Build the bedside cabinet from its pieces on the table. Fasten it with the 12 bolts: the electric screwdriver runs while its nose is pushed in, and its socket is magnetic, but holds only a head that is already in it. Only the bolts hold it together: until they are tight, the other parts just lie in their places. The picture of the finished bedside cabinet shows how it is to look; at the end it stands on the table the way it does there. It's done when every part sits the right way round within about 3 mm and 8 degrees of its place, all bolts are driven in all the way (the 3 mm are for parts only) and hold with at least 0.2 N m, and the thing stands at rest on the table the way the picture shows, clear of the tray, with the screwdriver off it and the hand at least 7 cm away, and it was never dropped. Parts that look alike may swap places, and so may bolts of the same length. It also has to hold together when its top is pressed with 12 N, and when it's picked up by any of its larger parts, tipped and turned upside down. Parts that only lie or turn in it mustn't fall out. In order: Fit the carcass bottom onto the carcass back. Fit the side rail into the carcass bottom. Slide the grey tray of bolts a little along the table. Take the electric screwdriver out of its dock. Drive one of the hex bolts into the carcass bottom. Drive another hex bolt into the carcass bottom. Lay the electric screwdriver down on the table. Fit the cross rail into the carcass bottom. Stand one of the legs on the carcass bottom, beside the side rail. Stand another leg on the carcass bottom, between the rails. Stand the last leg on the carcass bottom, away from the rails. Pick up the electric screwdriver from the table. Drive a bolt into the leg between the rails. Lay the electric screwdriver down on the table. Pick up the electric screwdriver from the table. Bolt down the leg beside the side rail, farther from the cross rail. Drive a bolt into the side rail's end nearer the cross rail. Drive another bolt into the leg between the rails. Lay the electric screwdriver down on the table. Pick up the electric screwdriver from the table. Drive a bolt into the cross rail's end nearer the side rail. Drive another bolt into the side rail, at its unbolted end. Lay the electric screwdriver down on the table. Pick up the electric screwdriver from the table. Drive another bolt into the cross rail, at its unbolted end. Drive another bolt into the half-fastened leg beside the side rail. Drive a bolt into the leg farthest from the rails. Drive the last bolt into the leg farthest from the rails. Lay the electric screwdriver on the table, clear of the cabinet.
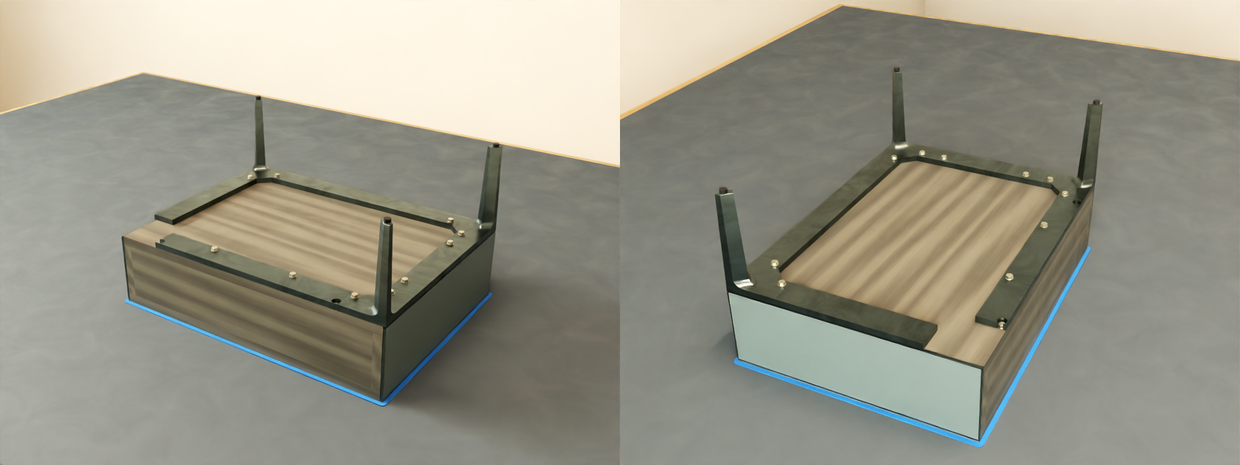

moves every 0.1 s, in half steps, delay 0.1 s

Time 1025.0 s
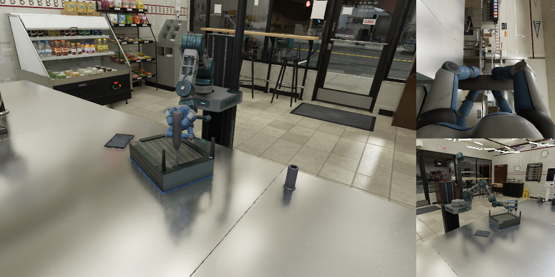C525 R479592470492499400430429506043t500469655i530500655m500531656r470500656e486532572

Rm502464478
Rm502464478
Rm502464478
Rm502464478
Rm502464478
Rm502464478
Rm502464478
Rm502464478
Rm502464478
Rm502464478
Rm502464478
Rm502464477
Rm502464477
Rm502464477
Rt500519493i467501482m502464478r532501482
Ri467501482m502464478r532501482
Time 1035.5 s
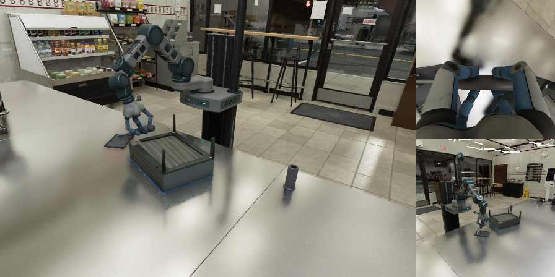C525 R427635564535593509554488417042t500469656i531500655m500530655r470500655e433526601

Rm502465479
Rm502465479
Rm502465479
Rm502465479
Rm502465479
Rm502465479
Rm502465479
Rm502465479
Rm502465479
Rm502465479
R500496500m502465479
R498486501m502465479
R498478501m502465479
R496476502499500494500t500520492m502465479
R494482501497500490500m502465479
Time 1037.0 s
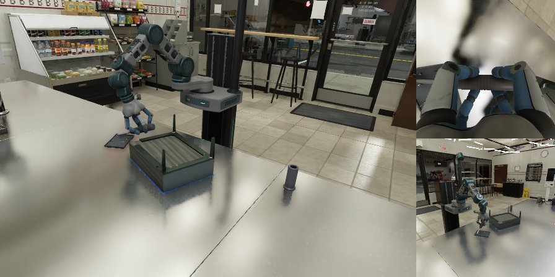C525 R427633564536593509554488417042t500469656i531500655m500530655r470500655e433525602

R494492501498500492500m502465479
R498502501m502465479
R503512501m502465479r533500481
R501516502m502465479
R500508504500494500500m502465479
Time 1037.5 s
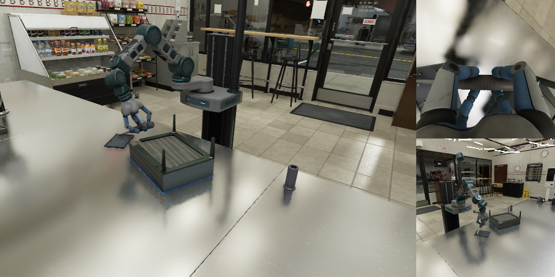C525 R427632564540591508553484417042t500469656i531500655m500530655r470500655e430526602

R499500507500488500500m502465479
R501498506500488500500m502465479
R501500506500488500500m502465479
R502500508500486500500m502465479
R502498508499486498500m502465479
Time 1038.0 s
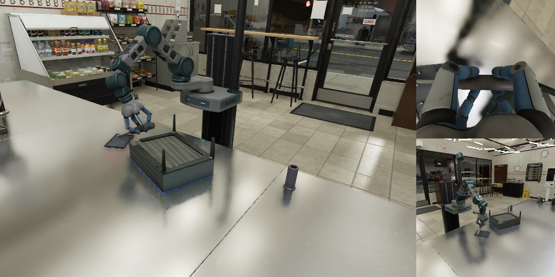C525 R427634565539591512561485422042t500469656i531500655m500530655r470500655e431527602

R501498506499488498500m502465479
R499500507500488500500m502465479
R499500507500488500500m502465479
R502498508502488499500m502465479
R502498508502488499500m502465479
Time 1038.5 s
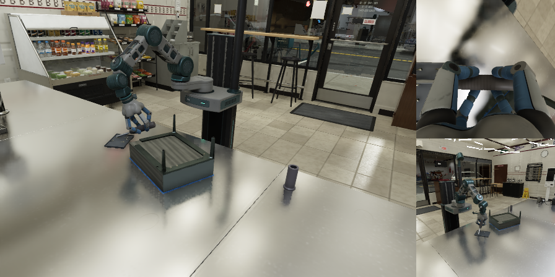C525 R427634567537591517570484430042t500469656i531500655m500530655r470500655e431527601

R501498506499488498500t500520491m502465479
R500498504499488498500m502465479
R500498504500490500500m502465479
R500500504500494500500m502465479
R500498504500496500500m502465479
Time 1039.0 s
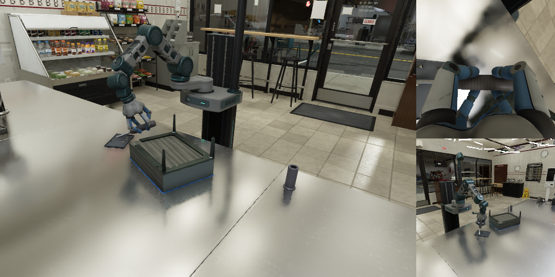C525 R427633569535591521576484437042t500469656i531500655m500530655r470500655e432526601

R500494504m502465479
R502490504m502465479
R505488502m502465479
R515488499499502503500m502465479
R532492493500508504500m502465479
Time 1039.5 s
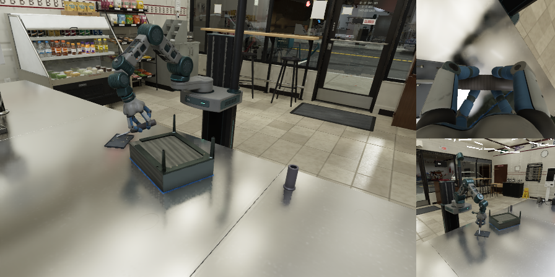C525 R428632570535591521577484438042t500469656i531500655m500530655r470500655e434524602

R547496486500514504500m502465479
R552500483500516504500m502465479
R552502483499516503500m502465479
R552500483501516502500m502465479
R544500485501516502500m502465479
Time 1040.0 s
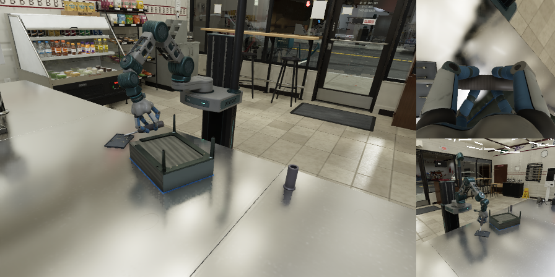C525 R439632566534593517570487430042t500469656i531500655m500530655r470500655e440521600

R527500491m502465479
Rm502465479
Rm502465479
Rm502465479
Rm502465479
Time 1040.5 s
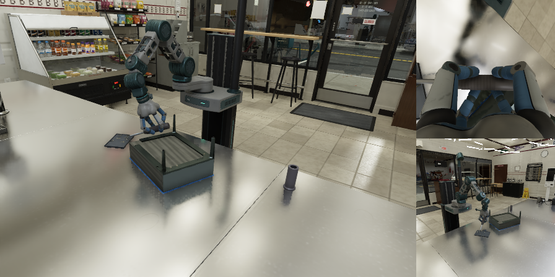C525 R445632564535593515565488425042t500469656i531500655m500530655r470500655e443520599

Rm502465479
Rm502465479
R502498504501498502500m502465479
R503500510501496502500m502465479
R503502514498492501500m502465479
R502502517498490501500m502465479
R503502514500490500500m502465479
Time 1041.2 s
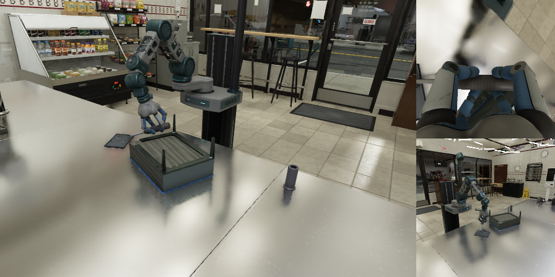C525 R445633566534593516568488427042t500469656i531500655m500530655r470500655e443519600

R502500508m502465479
R500500504m502465479
R499498503501498502500m502465479
Rm502465479
R500498500500500500500m502465479
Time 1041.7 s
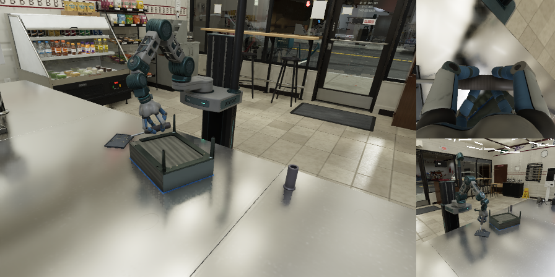C525 R446633568533593517571488431042t500469656i531500655m500530655r470500655e444519600

Rm502465479
Rm502465479
Rm502465479
Rm502466479
Rm502466479
Rm502466479
Rm502466480
Rm502466480
Rm502466480
Rm503466480
Rm503466480
Rm503466480
Rm503466480
Rm503466480
Rm503466480
Rm503466480
Rm503466480
Rm503466480
Rm503466480
Rm503466480
R499498498m503466480
R492502497m503466480
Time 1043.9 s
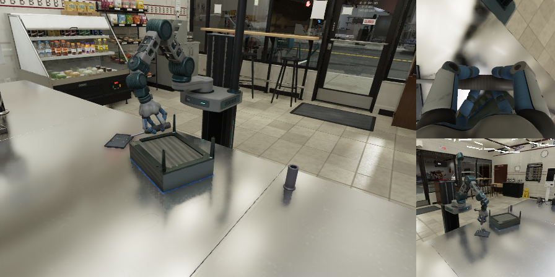C525 R446633568533593517571488431042t500469656i531500655m500530655r470500655e443519600

R484504495500502500500m503466480
R485508496m503466480
R493508499m503466480
R500506500m503466480
Rm503466480
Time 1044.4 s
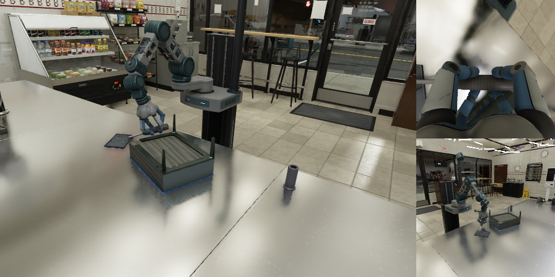C525 R443635567533593517570488430042t500469656i531500655m500530655r470500655e442521599

R500500500m503466480
Rm503466480
Rm503466480
Rm503466480
Rm503466480
Rm503466480
Rm503466480
Rm503466480
Rm503466480
Rm503466480
Rm503466480
Rm503466480
R499498503m503466480
R495500507500498500500m503466480
R490500507m503466480
R492498502m503466480
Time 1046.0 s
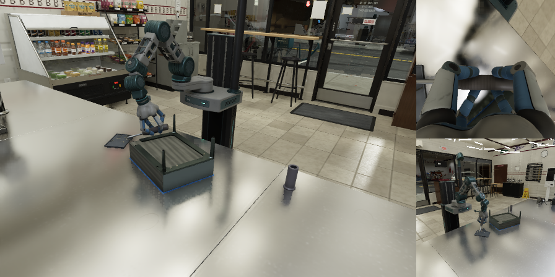C525 R443636568532593517571488431042t500469656i531500655m500530655r470500655e442521599

R493498495m503466480
R493498490499504498500m503466480
R492498488499506498500m503466480
R492498488500508500500m503466480
R493498486500510500500m503466480
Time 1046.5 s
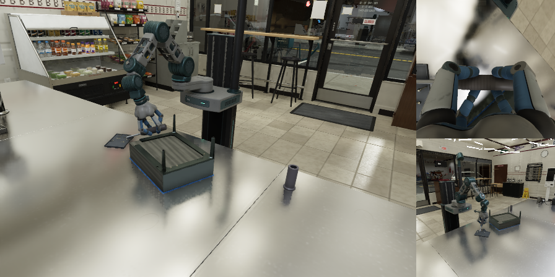C525 R440635566533593516569488429042t500469656i531500655m500530655r470500655e440522599

R491500487500510500500m503466480
R492500493499508498500m503466480
R496498497m503466480
Rm503466480
Rm503466480
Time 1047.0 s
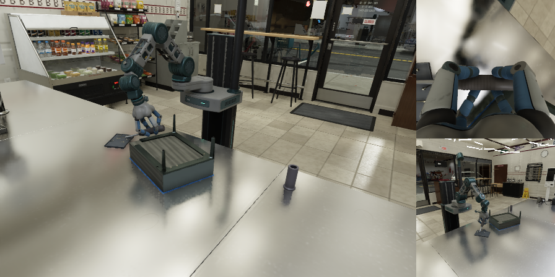C525 R439635564534593514564488424042t500469656i531500655m500530655r470500655e439523599

Rm503466480
Rm503466480
Rm503466480
Rm503466480
Rm503466480
Rm503466480
Rm503466480
Rm503466480
Rm503466480
R497500499500500500500m503466480
R493502499501498502500m503466480
R488502499m503466480
R487500500m503466480
R487500500500502500500m503466480
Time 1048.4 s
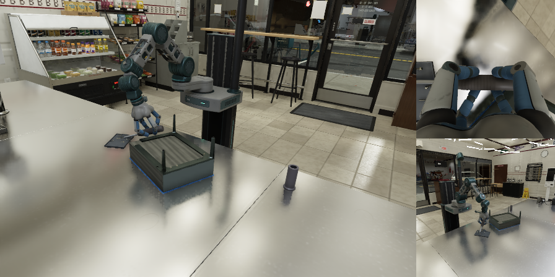C525 R437636564533593515565489425042t500469656i531500655m500530655r470500655e439523598

R487500500m503466480
R491500500500500500500m503466481
Rm503466481
Rm503466481
Rm503466480
Rm503466480r532500482
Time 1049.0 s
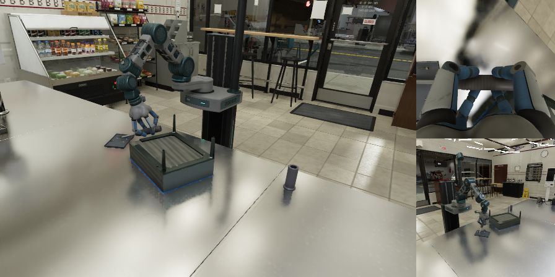C525 R435636564532594514565489425042t500469656i531500655m500530655r470500655e438524599

Rm503466480
Rm503466480
Rm503466480
Rm503466480
Rm503466480
Rm503466481
Rm503466481
Rm503466480
R498498501m503466480
R494496501m503466480
R487496502m503466481
R486498503m503466481
R487500502m503466481
R487500502m503466481
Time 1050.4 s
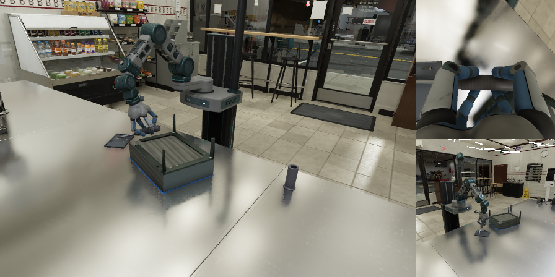C525 R433636564533593514565489425042t500469656i531500655m500530655r470500655e436525599

R487500504m503466480
Rm503466480
Rm503466481
R500498500m503466481
Rm503466481
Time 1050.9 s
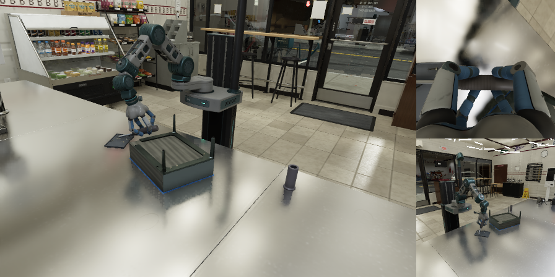C525 R431636565532594514565489425042t500469656i531500655m500530655r470500655e435525600

Rm503466480
Rm503466480
Rm503466481
Rm503466481
Rm503466481
Rm503466481
Rm503466481
Rm503466481
R496498500m503466481
R491498500m503466481
R487496502501500497500m503466481
R488492504500498496500m503466481
R492492502500498496500m503466481
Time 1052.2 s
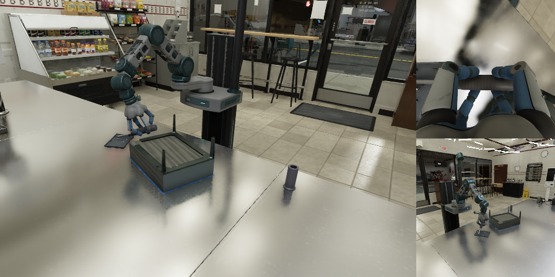C525 R429635565533593515565489425042t500469656i531500655m500530655r470500655e434525600

Rm503466481
Rm503466481
Rm503466481
Rm503466481
Rm503466481
Rm503466481
Rm503466481
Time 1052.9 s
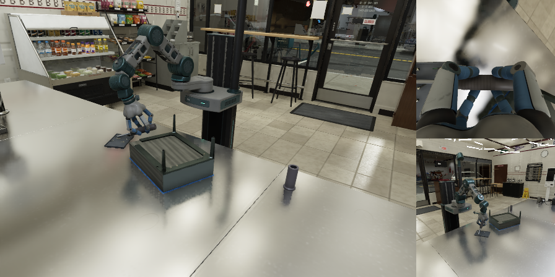C525 R428635565535593515565488425042t500469656i531500655m500530655r470500655e433526600

Rm503466481
Rm503466481
Rm503466481
Rm503466481
Rm503466481
Rm503466481
Rm504466481
R498498501m504466481
Rm504466481
Rm504466481
R498498501m504466481
R498498501500502500500m504466481
Rm504466481
Rm504466481
Rm504466481
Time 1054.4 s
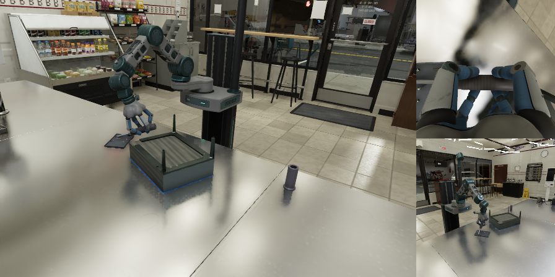C525 R428635565535593515565488425042t500469656i531500655m500530655r470500655e433526600

Rm504466481
Rm504466481
Rm504466481
Rm504466481
Rm504466481
Rm504466481
Rm504466481
Rm504466481
R498498501502500499500m504466481
R498498501506498499500m504466481
R497498499513494500500m504466481
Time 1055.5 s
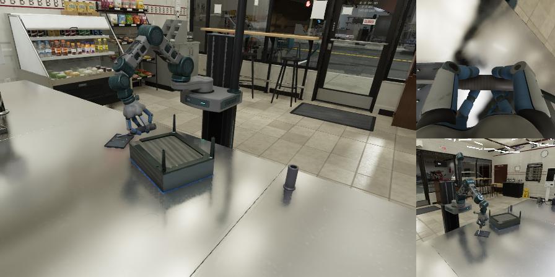C525 R428635566535592517565489425042t500469656i531500655m500530655r470500655e433527600

R498500496515494499500m504466481
R498502496517494498500m504466481
R497500499517494498500m504466481
R499500498515494499500m504466481
Rm504466481
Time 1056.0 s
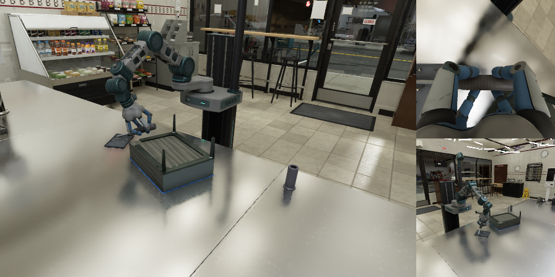C525 R428635565535588531569497428042t500469656i531500655m500530655r470500655e433532594

Rm504466481
R498498501m504466481
Rm504466481
Rm504466481
Rm504466481
Rm504466481
Rm504466481
Rm504466481
Rm504466481
Rm504466481
Rm504466481
R498500501498502501500t501520491m504466481
R500498500492504502500m504466481
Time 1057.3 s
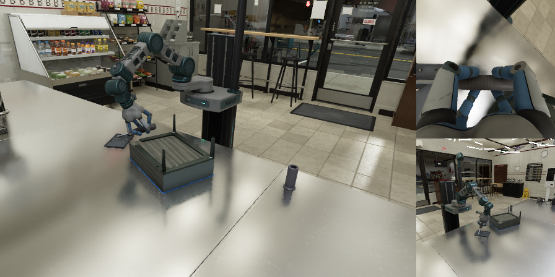C525 R428635565535588533570499428042t500469656i531500655m500530655r470500655e434534593

R500498500485506501500m504466481
R498498501480506501500m504466481
R499498503481506503500m504466481
R498498501483508502500m504466481
R498498501485506501500m504466481
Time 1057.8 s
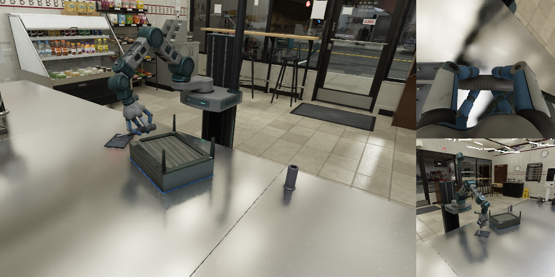C525 R428635565534592519566490425042t500469656i531500655m500530655r470500655e433528598

R498498501491504500500m504466481
Rm504466481
Rm504467481
Rm504466481
Rm504466481
